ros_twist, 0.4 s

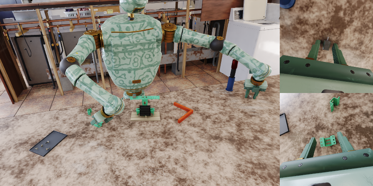R 440 -269 804, -54 -46 -70, -65 76 0, 60. L 416 680 776, -23 13 -96, 52 85 -1, 35. Base. Camera 1249 -181 1392, -86 16 -49, 21 98 -5

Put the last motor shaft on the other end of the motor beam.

right_twist: {linear: {x: 0.000, y: 0.000, z: 0.000}, angular: {x: 0.00, y: 0.00, z: 0.00}}
right_gripper: {position: 0.060}
left_twist: {linear: {x: 0.000, y: 0.000, z: 0.000}, angular: {x: 0.00, y: 0.00, z: 0.00}}
left_gripper: {position: 0.015}
cmd_vel: {linear: {x: 0.000, y: 0.000}, angular: {z: 0.000}}
